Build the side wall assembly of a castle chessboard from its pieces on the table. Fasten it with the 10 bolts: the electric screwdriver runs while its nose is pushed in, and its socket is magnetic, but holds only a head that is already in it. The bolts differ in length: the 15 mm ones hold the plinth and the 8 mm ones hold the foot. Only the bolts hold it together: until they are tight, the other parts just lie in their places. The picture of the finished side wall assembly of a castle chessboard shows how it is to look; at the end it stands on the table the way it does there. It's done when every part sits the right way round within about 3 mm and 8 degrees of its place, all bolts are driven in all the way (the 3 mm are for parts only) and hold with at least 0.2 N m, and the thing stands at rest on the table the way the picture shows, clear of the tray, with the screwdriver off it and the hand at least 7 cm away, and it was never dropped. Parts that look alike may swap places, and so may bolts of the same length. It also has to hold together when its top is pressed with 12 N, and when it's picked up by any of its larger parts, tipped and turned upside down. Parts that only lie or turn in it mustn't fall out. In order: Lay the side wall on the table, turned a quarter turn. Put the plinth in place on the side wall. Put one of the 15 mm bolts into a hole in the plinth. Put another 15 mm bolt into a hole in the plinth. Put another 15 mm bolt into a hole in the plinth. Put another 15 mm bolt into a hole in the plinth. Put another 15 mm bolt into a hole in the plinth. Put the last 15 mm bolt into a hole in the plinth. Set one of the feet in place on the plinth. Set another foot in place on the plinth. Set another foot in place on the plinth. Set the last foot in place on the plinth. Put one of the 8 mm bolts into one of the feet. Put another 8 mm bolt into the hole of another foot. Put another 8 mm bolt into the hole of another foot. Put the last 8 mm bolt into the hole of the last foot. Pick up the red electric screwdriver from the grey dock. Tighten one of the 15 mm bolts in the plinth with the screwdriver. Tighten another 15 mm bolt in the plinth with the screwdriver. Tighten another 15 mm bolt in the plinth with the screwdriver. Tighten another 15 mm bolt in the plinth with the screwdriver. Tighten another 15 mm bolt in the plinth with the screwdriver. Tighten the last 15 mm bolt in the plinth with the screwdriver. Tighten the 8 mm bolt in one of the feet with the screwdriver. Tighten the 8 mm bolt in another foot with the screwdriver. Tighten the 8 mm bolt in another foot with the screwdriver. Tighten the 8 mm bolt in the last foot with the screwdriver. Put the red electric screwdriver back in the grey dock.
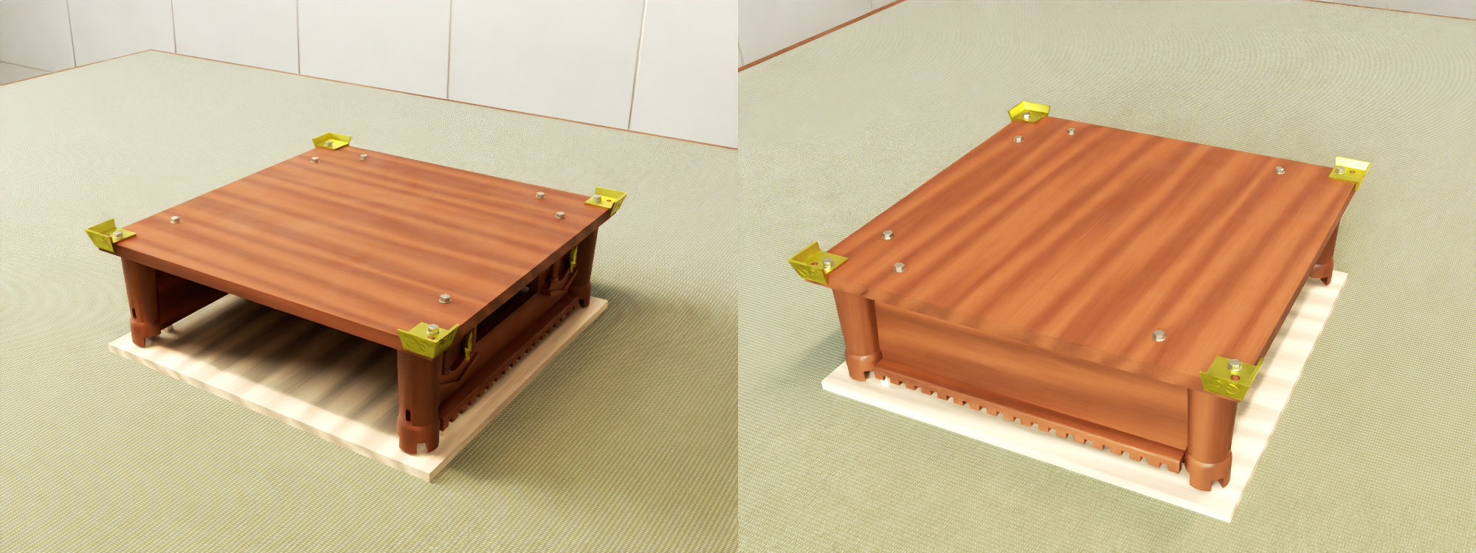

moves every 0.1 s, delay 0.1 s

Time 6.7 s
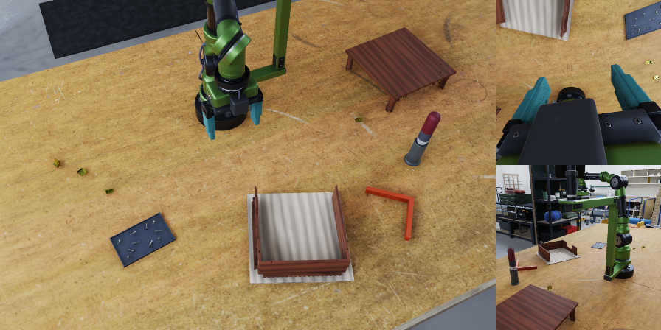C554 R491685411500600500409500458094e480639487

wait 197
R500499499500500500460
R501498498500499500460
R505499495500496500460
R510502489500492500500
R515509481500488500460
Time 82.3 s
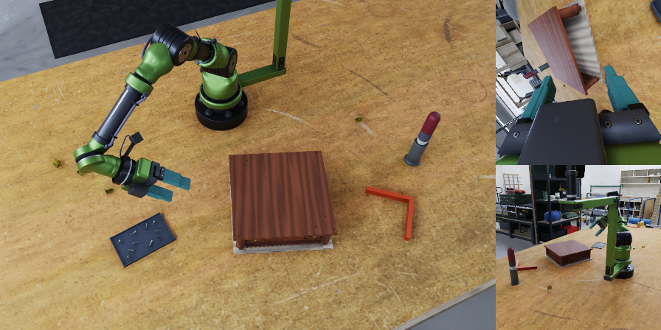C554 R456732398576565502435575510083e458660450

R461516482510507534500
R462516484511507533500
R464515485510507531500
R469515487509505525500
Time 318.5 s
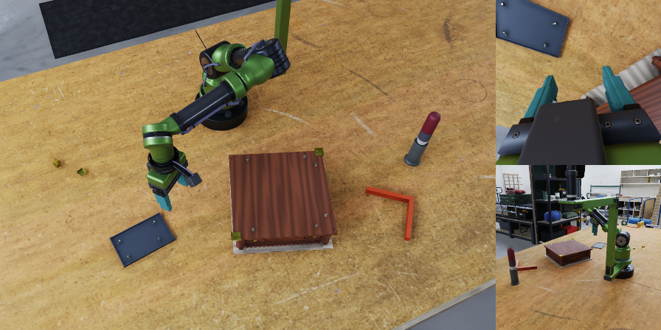C554 R452736399504600498547500588070e510668448

R456505526499518499500e478503487
R456505526499517499500
R456504526499517499500
R457503525499517499500
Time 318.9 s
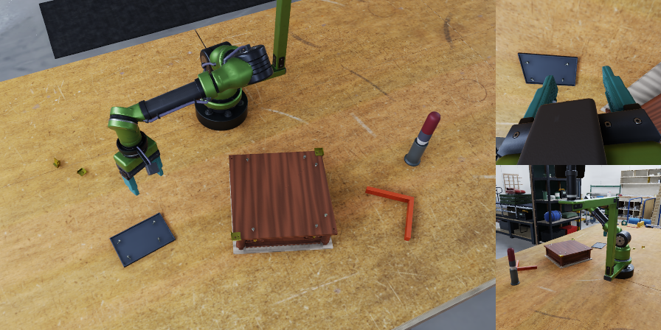C554 R433738411505600495568500573070e501669443

R457505525499517499500
R458507526499517500500
R457507526499517500500e466510489
R456508525499518500500
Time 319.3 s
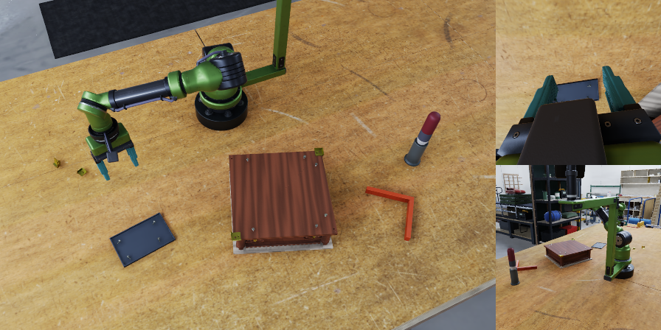C554 R414740421505600492585500553070e486669438

R455510525499518500500
R456512524499517500500
R458513523498516500500
R462514522498515500500
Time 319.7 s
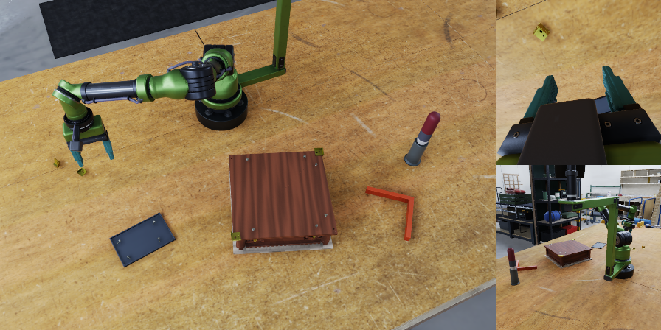C554 R394745432504599489596499529070e469675435

R470514518499512501500
R478513513499509501500
R487510508500505500500
R493506504500502500500
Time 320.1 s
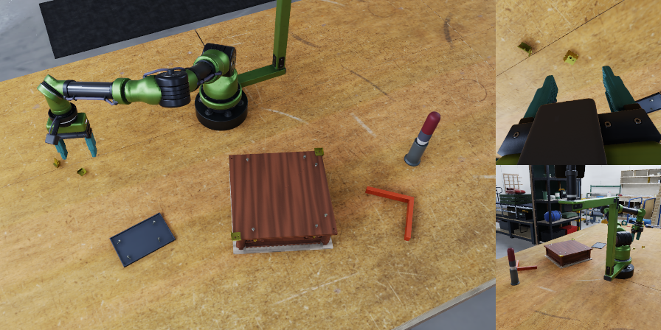C554 R381751440502599487599500510070e455680435

R498503501
hold
hold
hold
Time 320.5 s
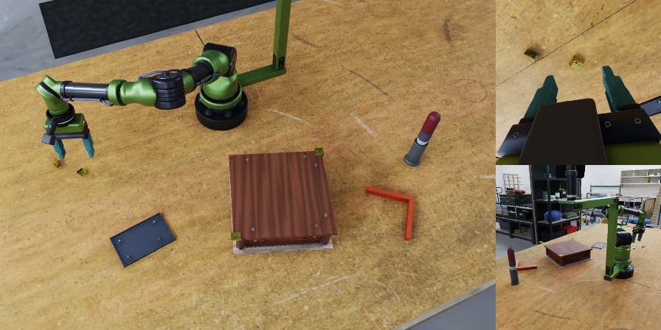C554 R379752441502599487600500509070e453681435

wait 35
R500500500500500500470
R500500499501499500500
R500501499501497500500
R500502498503492501500e501504498
R501503498505487501500
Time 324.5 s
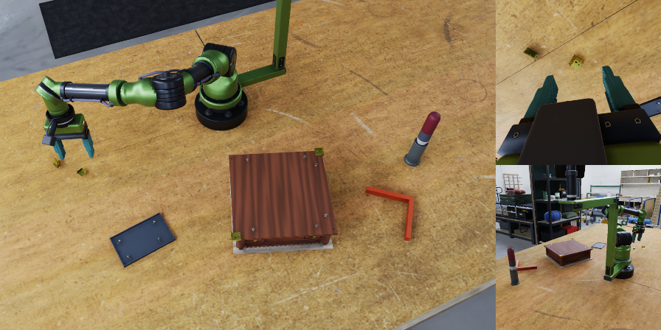C554 R379752441502599488599500511063e454682435

R502506497506481502500
R501508496508476503500
R501509496509473504500
R501511495509472504500
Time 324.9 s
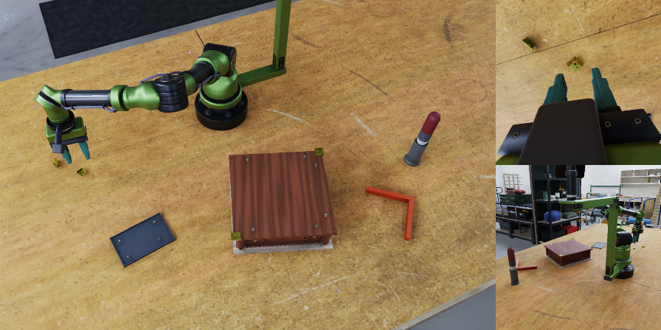C554 R380755440501600497593500537040e455683434

R500511495508474505500e511507493
R500510495507476505500
R499509497505481504500
R499507497503487503500
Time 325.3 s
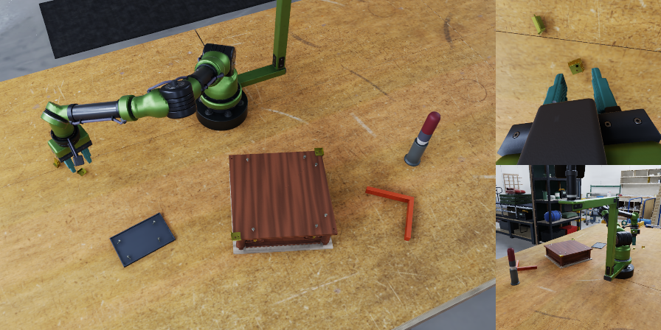C554 R380759437493599508571500570040e460685431

R500504499502493503500
R500503499501496502500
hold
hold
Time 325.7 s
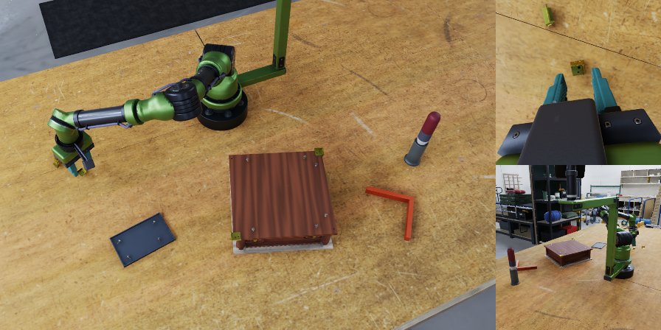C554 R380762437487599510561500579040e462685431

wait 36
R500500500500500500494
R500501500
R500503501
R500506501500500500504
R500509501
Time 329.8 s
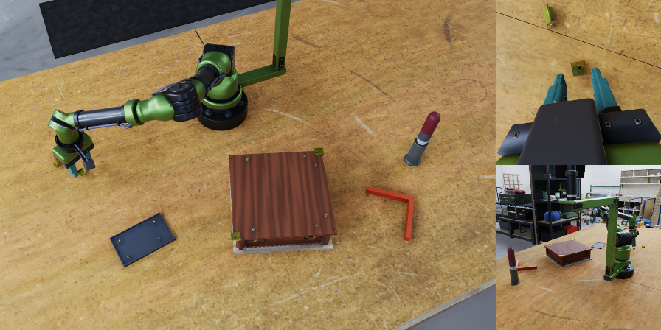C554 R380762437487599510561500580036e462686431

R499510500
R499510500
R499507500
R500505500
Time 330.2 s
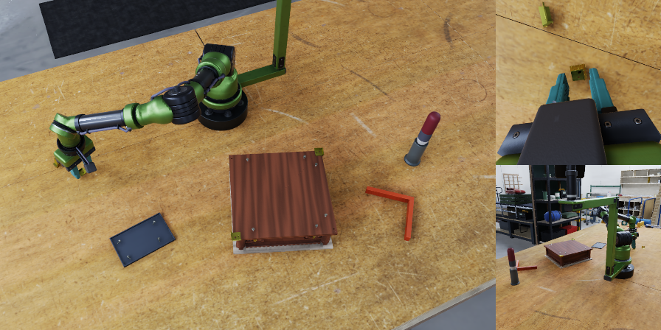C554 R379766437487599510561500580034e461688430

R500504500
R499504501
R499503501
R499502500
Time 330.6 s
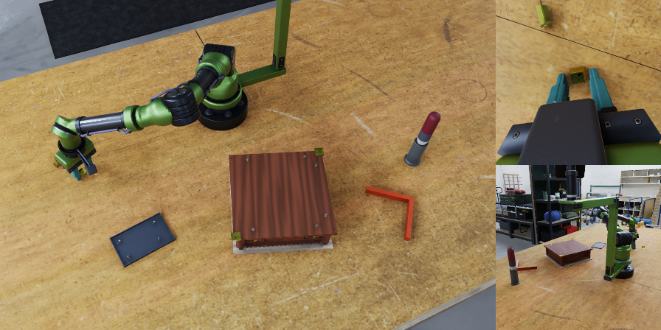C554 R379768437487599510561500580034e461689430

R500501500
hold
R500500500500501500466
hold
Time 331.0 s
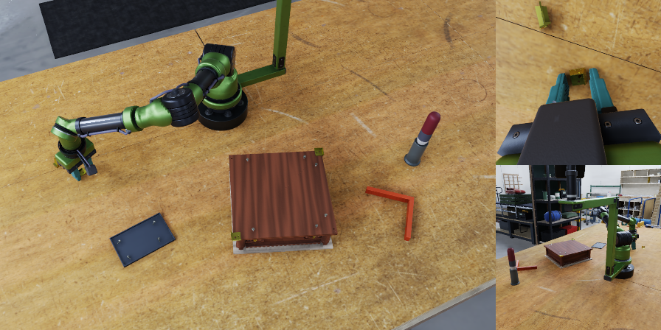C554 R379769437487599510561500580034e460689430

R500500500500500500500
hold
hold
hold
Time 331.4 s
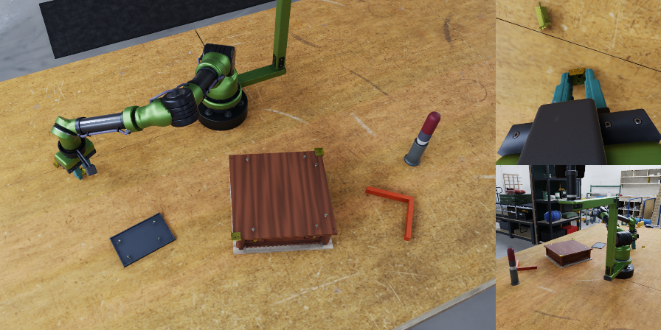C554 R379769437487599510561500579022e460689430

hold
hold
hold
hold
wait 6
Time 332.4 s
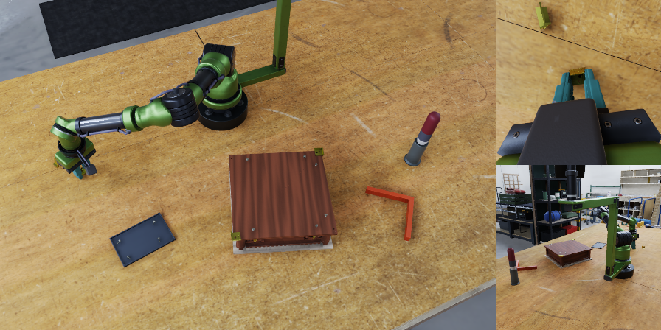C554 R379768437487599510561500579021e460689430

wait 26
R500500500
R500498500
R500494500
R502490500499499499500
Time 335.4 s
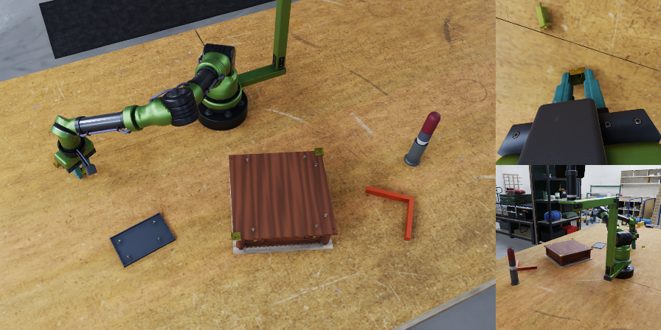C554 R379768437487599510561500579020e460689430

R509487497498497496500
R518486493496494493500e506483506
R531488490493489489500
R542490488491485485500
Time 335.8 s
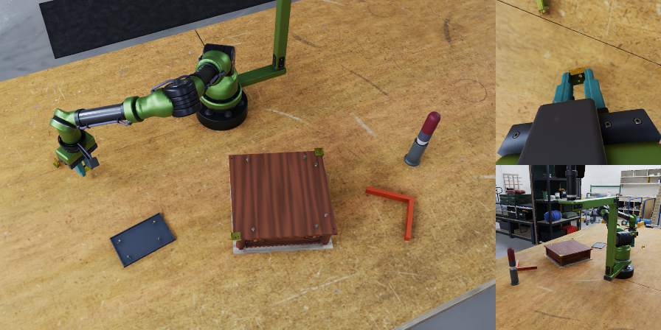C554 R384762435494600505555499583020e462683432

R549492486490483482500
R553493485491482480500
R554495486492481478500
R554496488494481477500
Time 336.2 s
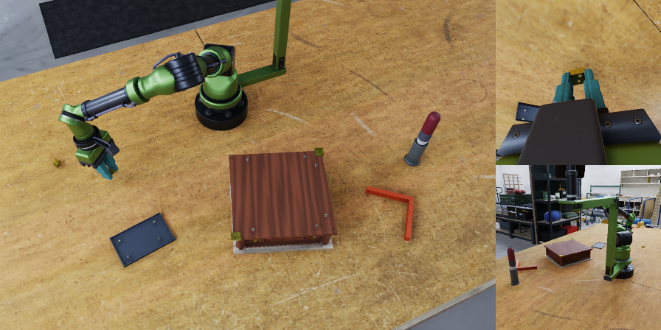C554 R406759430521597493532499595020e464671439

R554497489495481477500e495494507
R554499489497481477500
R554500490498481477500
R554500491500481477500
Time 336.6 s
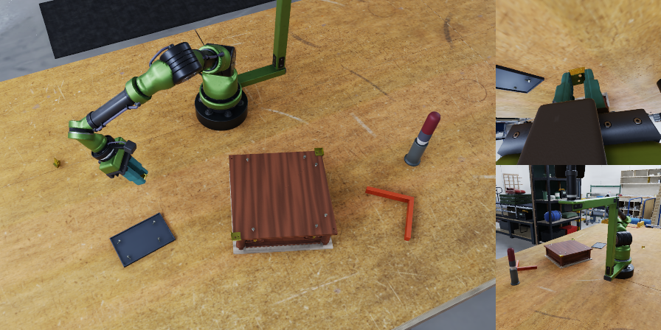C554 R430758425554584499504499600020e462667442

R552501492502481477500
R550503491503481477500
R545505492504483480500
R539507493504486483500
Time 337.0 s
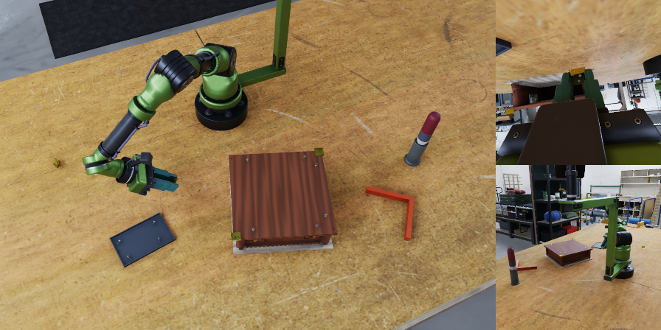C554 R452759422576561520475499597020e459671440

R527509494503490487500
R516511496502494493500
R508511499501497497500
R503509500
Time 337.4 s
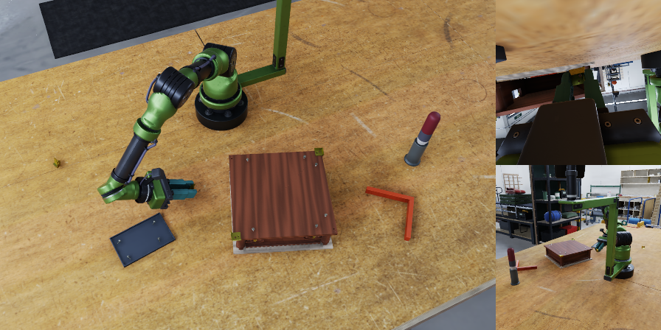C554 R462763420581548534462500592020e457679435

R500506500
R500504500
hold
R499502500
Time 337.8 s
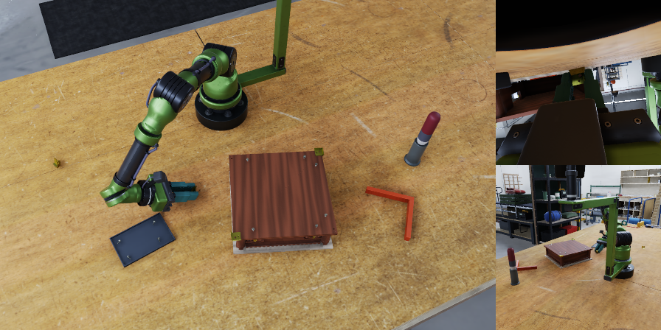C554 R463766420581547534462500592020e457681434

hold
hold
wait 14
R500501500500500500514
hold
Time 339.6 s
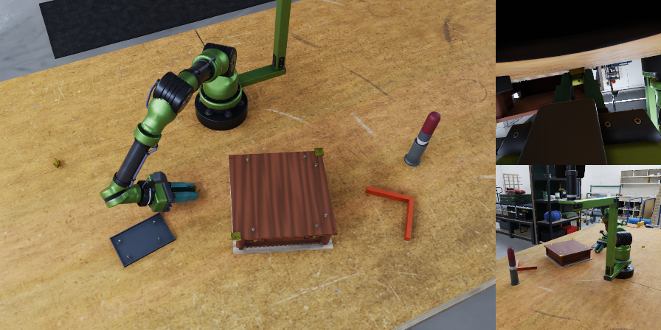C554 R463766420581547534462500592020e457682434

hold
hold
hold
hold
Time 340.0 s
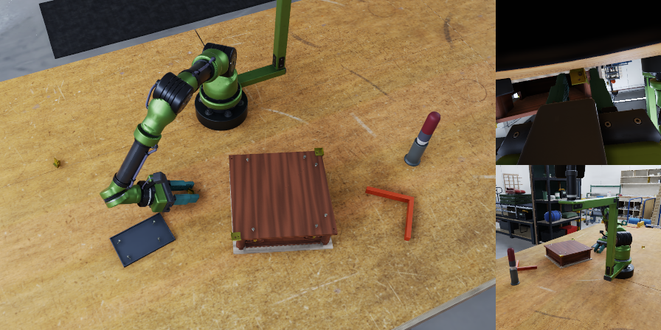C554 R463766420582547534462500592034e457682434

R499499500
R497498499
R494496498
R491493496
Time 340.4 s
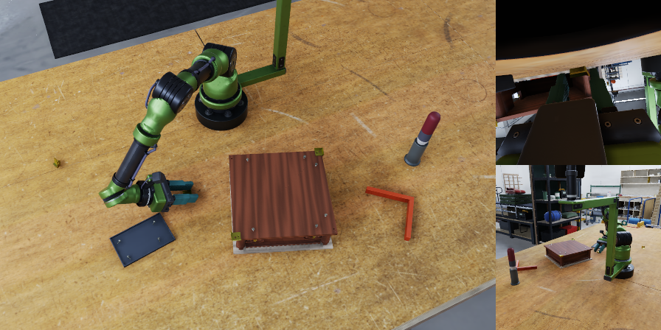C554 R462765420581547534462500592034e456682434

R490491495499500502506
R494490498497500508500
R500490501494500514500e529475506
R503493501491500522500
